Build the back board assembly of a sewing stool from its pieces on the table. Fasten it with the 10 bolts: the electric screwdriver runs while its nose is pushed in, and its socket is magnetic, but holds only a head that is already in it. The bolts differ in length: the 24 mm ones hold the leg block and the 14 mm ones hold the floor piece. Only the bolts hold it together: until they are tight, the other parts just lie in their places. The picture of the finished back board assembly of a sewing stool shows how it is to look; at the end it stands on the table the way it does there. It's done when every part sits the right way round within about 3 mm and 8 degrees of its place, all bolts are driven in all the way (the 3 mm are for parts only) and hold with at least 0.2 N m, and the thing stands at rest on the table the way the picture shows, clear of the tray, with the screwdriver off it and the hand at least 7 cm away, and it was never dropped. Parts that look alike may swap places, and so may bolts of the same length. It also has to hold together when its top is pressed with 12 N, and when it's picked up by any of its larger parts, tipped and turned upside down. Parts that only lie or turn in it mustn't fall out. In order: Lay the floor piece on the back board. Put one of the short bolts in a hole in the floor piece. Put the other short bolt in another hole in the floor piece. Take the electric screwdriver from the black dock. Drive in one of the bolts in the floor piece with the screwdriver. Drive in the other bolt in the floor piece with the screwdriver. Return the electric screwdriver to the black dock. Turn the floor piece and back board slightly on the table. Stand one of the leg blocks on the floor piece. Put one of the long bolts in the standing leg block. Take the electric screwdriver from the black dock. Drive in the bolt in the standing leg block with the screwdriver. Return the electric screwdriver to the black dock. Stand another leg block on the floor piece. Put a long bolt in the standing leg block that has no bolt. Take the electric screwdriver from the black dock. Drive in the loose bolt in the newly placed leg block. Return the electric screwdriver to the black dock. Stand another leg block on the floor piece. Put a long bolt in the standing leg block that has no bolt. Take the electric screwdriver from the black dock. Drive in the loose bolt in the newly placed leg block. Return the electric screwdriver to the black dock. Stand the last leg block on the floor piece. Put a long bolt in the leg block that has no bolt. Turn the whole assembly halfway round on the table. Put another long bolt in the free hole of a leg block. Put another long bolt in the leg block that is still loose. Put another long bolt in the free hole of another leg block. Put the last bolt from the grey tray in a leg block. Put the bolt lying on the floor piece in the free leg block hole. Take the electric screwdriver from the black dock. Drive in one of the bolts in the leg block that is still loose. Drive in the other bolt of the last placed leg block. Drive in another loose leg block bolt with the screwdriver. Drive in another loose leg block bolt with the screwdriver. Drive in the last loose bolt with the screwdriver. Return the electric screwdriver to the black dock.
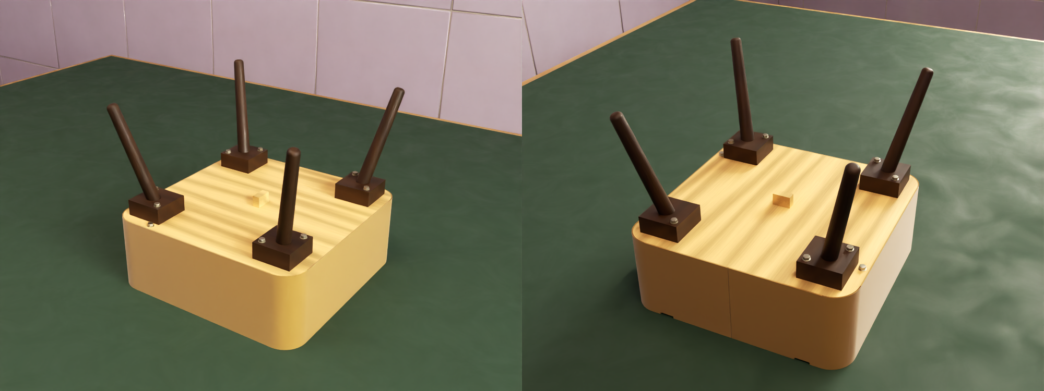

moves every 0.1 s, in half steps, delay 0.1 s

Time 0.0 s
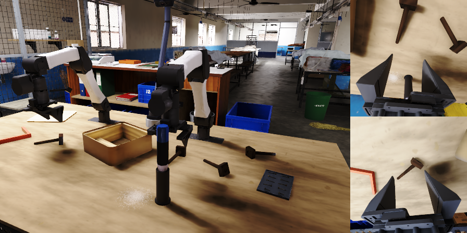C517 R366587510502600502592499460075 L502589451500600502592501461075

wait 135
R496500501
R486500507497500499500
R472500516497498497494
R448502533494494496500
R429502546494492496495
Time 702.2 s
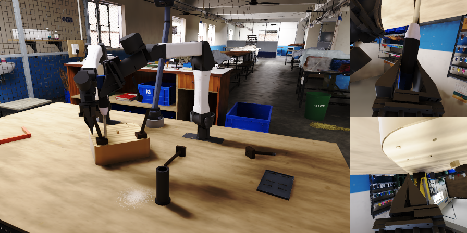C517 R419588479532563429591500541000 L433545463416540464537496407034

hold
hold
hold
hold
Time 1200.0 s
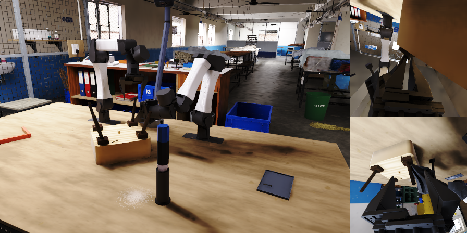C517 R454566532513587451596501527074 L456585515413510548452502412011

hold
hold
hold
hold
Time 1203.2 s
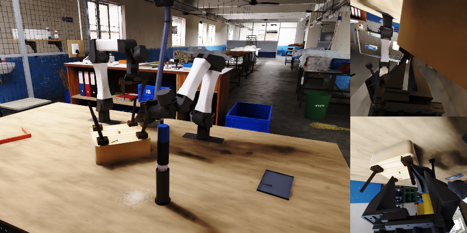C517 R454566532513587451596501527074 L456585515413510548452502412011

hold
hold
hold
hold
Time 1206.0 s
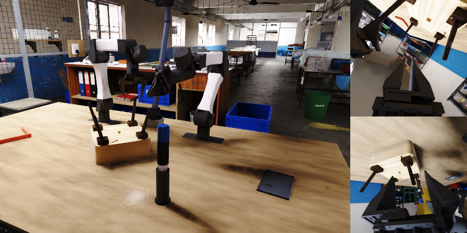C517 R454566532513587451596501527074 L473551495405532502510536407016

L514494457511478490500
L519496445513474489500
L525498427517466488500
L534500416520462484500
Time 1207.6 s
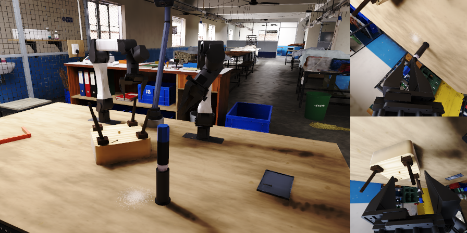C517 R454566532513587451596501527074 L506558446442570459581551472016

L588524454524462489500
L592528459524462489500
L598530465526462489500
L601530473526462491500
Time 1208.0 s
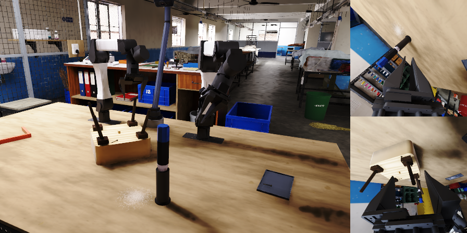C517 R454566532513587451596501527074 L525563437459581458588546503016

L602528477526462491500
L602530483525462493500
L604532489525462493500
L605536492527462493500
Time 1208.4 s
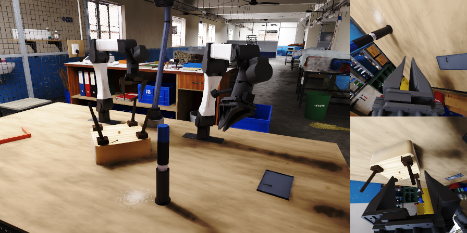C517 R454566532513587451596501527074 L543569434472589463587540530016

L604540493527462493500
L596550489527462493500
L590560483529464492500
L579568478527464493500
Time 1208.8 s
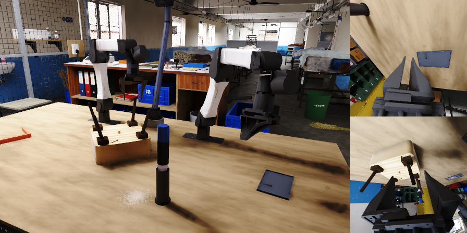C517 R454566532513587451596501527074 L559576432483594472580530552016

L572574475527464493500
L567580479527464493500
L566586477526464491500
L564592482524466489500
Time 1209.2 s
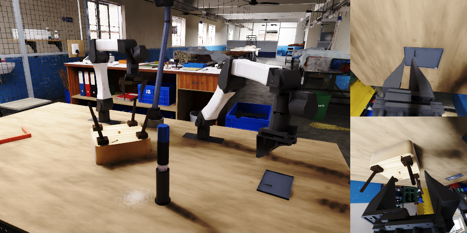C517 R454566532513587451596501527074 L572589428493599485567516572016

L557592488524468489500
L548580492518474491500
L537564491513480493500
L524534496504488494500
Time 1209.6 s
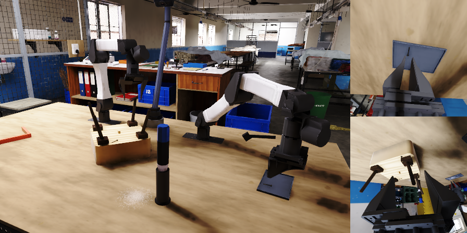C517 R454566532513587451596501527074 L581604425500600497554503584016

L512512498
L507504502
L504502505
hold
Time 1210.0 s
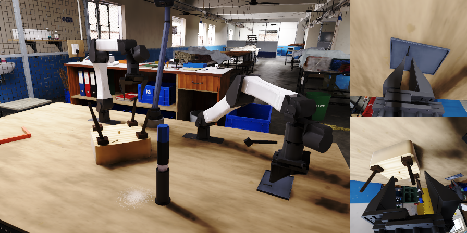C517 R454566532513587451596501527074 L582606424502600498551501586016

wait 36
L502506499501500497500
L496514495502504499500
L497520492502504499500
L497522491
L497520491502504499500
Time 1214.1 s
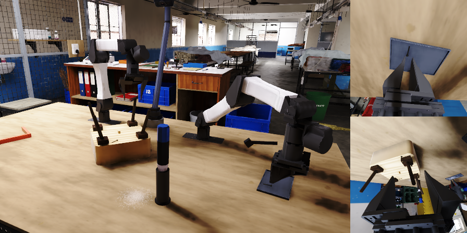C517 R454566532513587451596501527074 L582607424501600498552501585016

hold
hold
hold
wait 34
L501508496501504497496
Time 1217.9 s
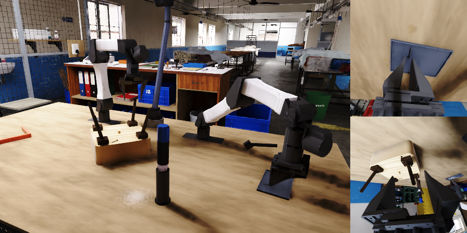C517 R454566532513586451596501527074 L582609424501600499553501585016

L499504496499504498500
L497496497
L497496499497502497500
L497500499
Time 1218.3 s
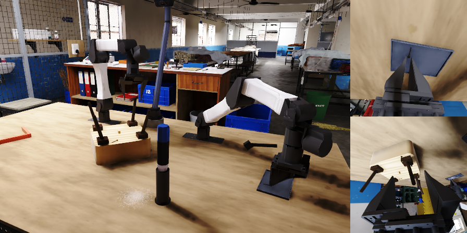C517 R454566532513586451596501527074 L581609423502600498553501585012

L497500499
L499496496
L501496497
L499500498499502498500
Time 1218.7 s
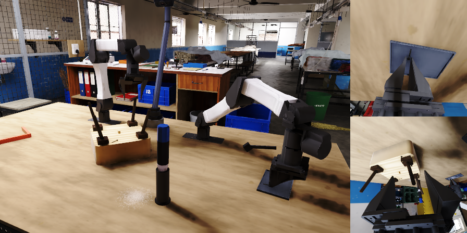C517 R454566532513586451596501527074 L582611423502600498553501585012

L497498499
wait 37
L500498500
L500498500499502498488
hold
L498498501
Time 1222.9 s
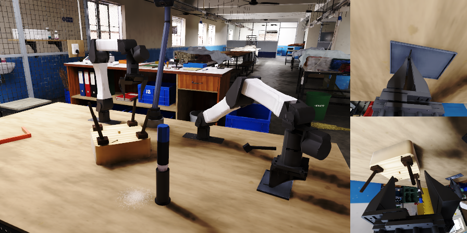C517 R454566532513586451596501527074 L581611423502600498554501584006

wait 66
R496492499499500498500
R486480503502498499500 L498498501502502499500
R470466511504496499500 L501490502
R451446517506492500500 L506468500498500501500
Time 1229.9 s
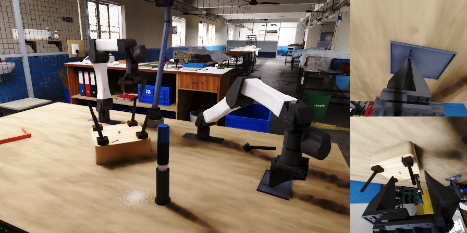C517 R451564533512588453596502528074 L581610424501600499553501584006

R435440521508490499500 L517448494491500499500
R428444519510486499500 L530428487481500494500
R422466508510486499500 L547416488471500491500
R419492488512482498500 L561404491464500489500
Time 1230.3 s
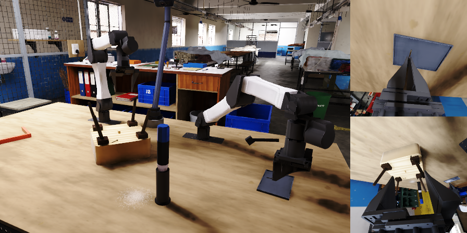C517 R441557535515590459594500534074 L584602422503600492553505584006

R415512471511480494500 L570394494459502487500
R406524463507480491500 L572388500456504484500
R400528463502480489500 L570388505457504481500
R401526465495480485500 L567390510460504478500
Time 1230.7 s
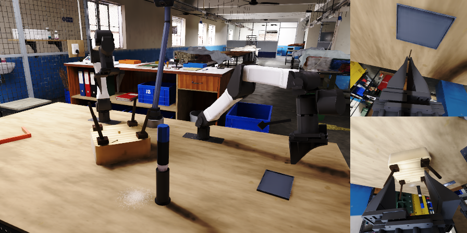C517 R422560529523592467588494546074 L599583421513593466556522580006

R403526464488482485500 L559396511462504477500
R408532462484484484500 L544402512467506478500
R417538457483486487500 L521414505474508480500
R428548451481488490500 L486432490483508481500
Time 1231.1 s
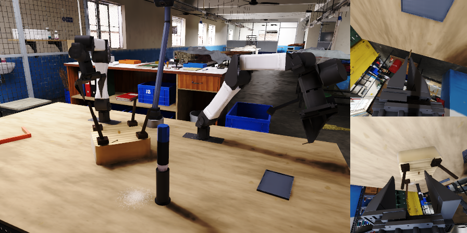C517 R404565521535586463582492557074 L607566422523582447562529573006

R438558445484490491500 L454450478490510484500
R445568447485492493500 L420466465497514486500
R452564455487494492500 L400474457500516487500
R463550468490496495500 L390478458502514489500
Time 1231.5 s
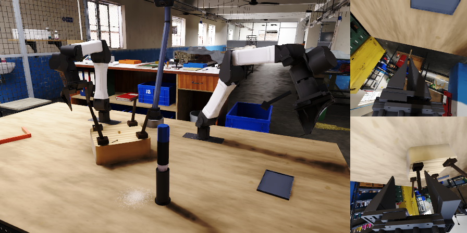C517 R394574512540581456579495561074 L598561418525579444568526568006

R476532479494498496500 L388478465500514489500
R488518489497498497500 L387480474500514489500
L385480481500514487500
L385478486500514487500
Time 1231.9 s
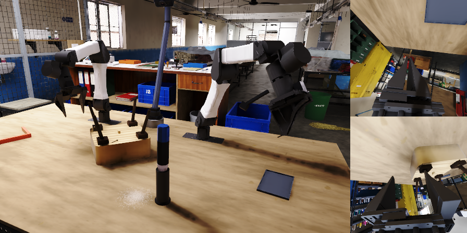C517 R390579509541578453578496563074 L577560411525578443577520561006

L384478490498514488500
L384480496498514488500
L385482505498514488500
L389480510495512487500
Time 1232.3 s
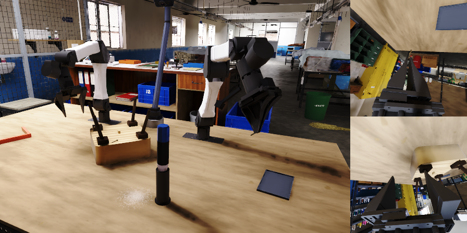C517 R390579509541578453578497563074 L555558408524577441584514553006

L393478515493512487500
L391476522492514488500
L390476526492514490500
L392476530492514490500
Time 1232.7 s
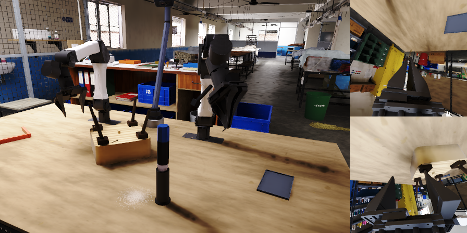C517 R390579509541578453578496563074 L535556411524574437589508544006

L393476534490514489500
L394476542490516489500
L395476546490516489500
L400476548488516489500
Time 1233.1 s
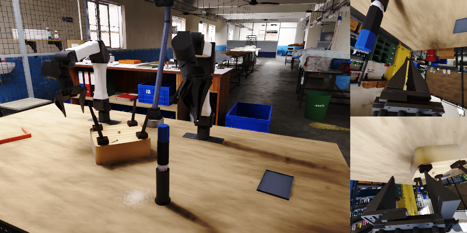C517 R390579509541578453578496563074 L514553417522569431594504534006

L407478554487514492500
L413478559487514492500
L415476560485514495500
L415474564485516495500
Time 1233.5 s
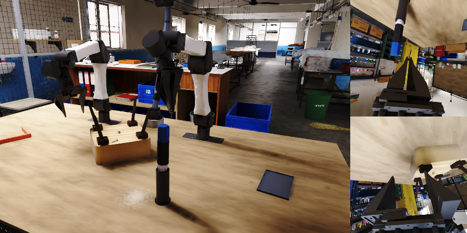C517 R390579509541578453578496563074 L494549428517563424598500522006

L417474570483516495500
L420472575482518496500
L424470580482518496500
L430470584480518498500
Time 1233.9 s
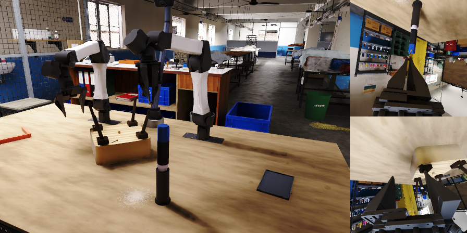C517 R390579509541578453578496563074 L480546439510556418599498511006

L436470590481518500500
L443470597481518500500
L447468597480518503500
L457472596480518503500
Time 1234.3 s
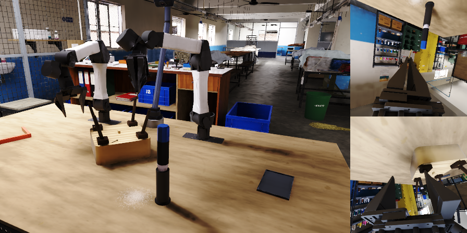C517 R390579509541578453578496563074 L467541456499546411600498498006

L464476597480520503500
L470474602481520507500
L474472607480522509500
L479472609479522512500
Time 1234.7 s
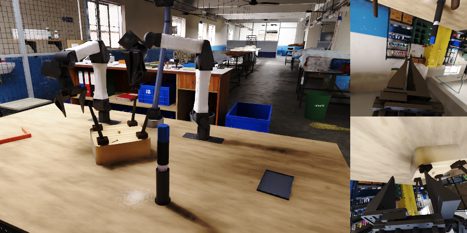C517 R390579509541578453578496563074 L459537475486536408599499484006

L486474611479524512500
L490470610479524514500
L494472604483524517500
L491482594485522518500
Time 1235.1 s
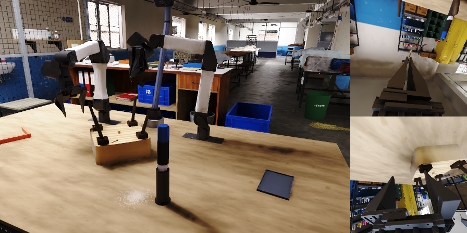C517 R390579509541578453578496563074 L455533496468523408595502468006

L477502578488518513500
L453526559492512507500
L433548539494508502500
L422568519
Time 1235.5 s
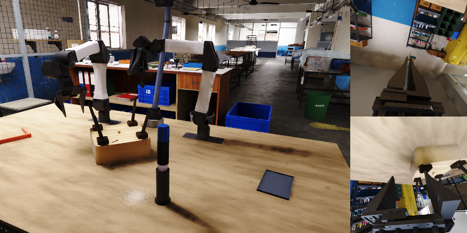C517 R390579509541578453578496563074 L448535510456515411590507457006

L422580508499500498500
L424588501499500498500
L425594497
L430602493499502498500
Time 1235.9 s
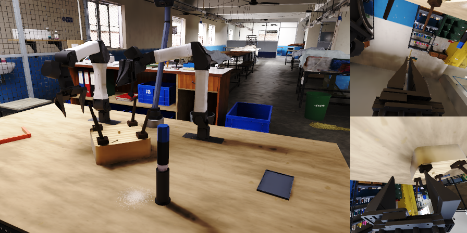C517 R390579509541578453578496563074 L435548511456514411590508457006

L430604489499504498500
L437608484497504499500
L447604481
L462592477497502499500
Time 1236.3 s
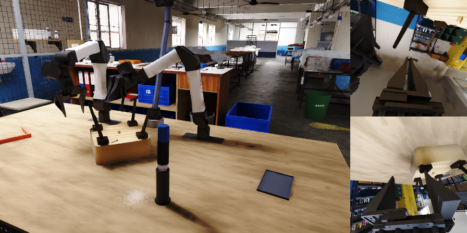C517 R390579509541578453578496563074 L423565510455513412589508455006

L475576477497502499500
L486556479
L491544482
L495536485
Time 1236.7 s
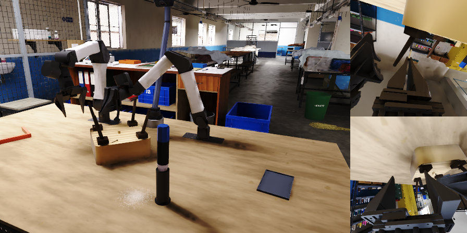C517 R390579509541578453578496562074 L419576506454511412589509455006

L497534486
L498530488
L499524490
L500518494
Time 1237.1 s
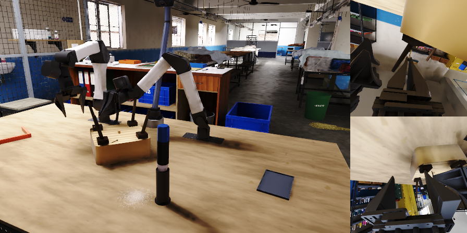C517 R390579509541578453578496562074 L418579504454511412589509455006

hold
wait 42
L501514502497500497500
L502516506496500495500
L503518503
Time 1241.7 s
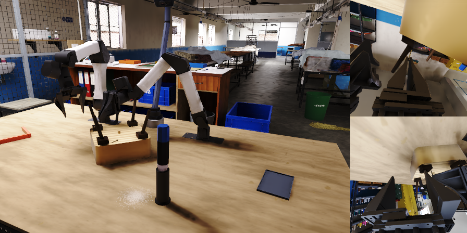C517 R390579509541578453578496562074 L417580504454511412589509454006

L506516504496500495500
L504516505496500495500
L503516503496500495500
L503516503
